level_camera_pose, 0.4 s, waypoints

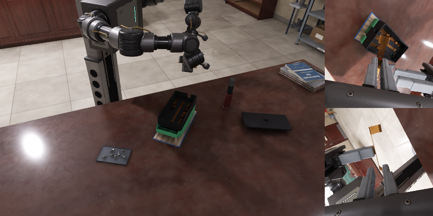R 117 625 1125, -9 54 84, -12 83 -55, 16. L 141 646 1180, -11 82 -56, 9 -55 -83, 7. Base. Camera 922, 0 64 77, 100 0 0
R529656531491554584488583445016 L535661545489582444509445417007 B500500500

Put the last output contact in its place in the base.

R529656531491554583488583445016 L535661545489582444509445417000 B500500498
